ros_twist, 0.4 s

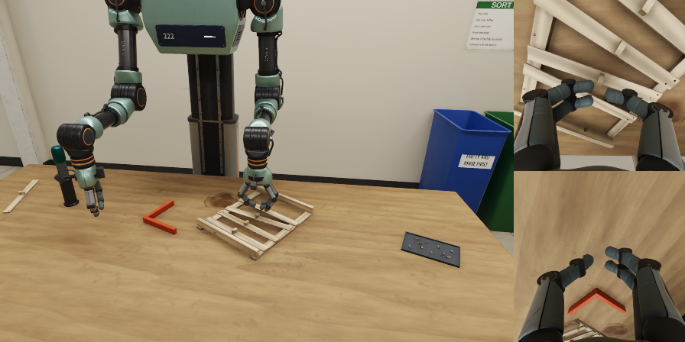R 458 -228 69, -3 1 -100, -90 -43 2, 16, tips 0 -17 145, 12 16 147, -12 16 147. L 347 256 49, -1 3 -100, -9 -100 -3, 14, tips 0 16 130, 12 -15 131, -12 -15 131. Base. Camera 1240 361 605, -90 -11 -43, -13 99 1

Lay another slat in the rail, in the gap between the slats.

right_twist: {linear: {x: 0.000, y: 0.000, z: 0.000}, angular: {x: 0.00, y: 0.00, z: 0.00}}
right_gripper: {position: 0.017}
right_thumb: {thumb_x: 0.000, thumb_y: 0.000, thumb_z: 0.000}
right_index: {index_x: 0.000, index_y: 0.000, index_z: 0.000}
right_middle: {middle_x: 0.000, middle_y: 0.000, middle_z: 0.000}
left_twist: {linear: {x: -0.005, y: -0.006, z: -0.012}, angular: {x: -0.06, y: -0.03, z: 0.30}}
left_gripper: {position: 0.013}
left_thumb: {thumb_x: 0.000, thumb_y: 0.000, thumb_z: 0.000}
left_index: {index_x: 0.000, index_y: -0.002, index_z: -0.003}
left_middle: {middle_x: 0.000, middle_y: 0.000, middle_z: 0.000}
cmd_vel: {linear: {x: 0.000, y: 0.000}, angular: {z: 0.000}}
